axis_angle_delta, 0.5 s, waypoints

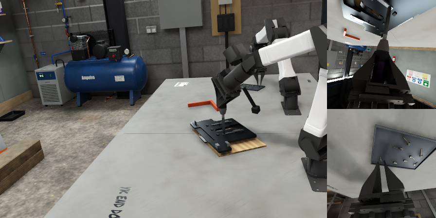R 184 -675 27, -2 -17 -98, 100 -10 -1, 13. L 357 61 148, 61 -50 -62, 63 78 0, 30. Camera 276 1222 540, 25 -91 -32, -97 -23 -10

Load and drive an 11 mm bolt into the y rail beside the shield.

right position: 0.0 -0.1 -0.5; rotation: 0.99 0.17 -0.01 0.3
left position: 0.0 0.0 0.0; gripper: 2.0
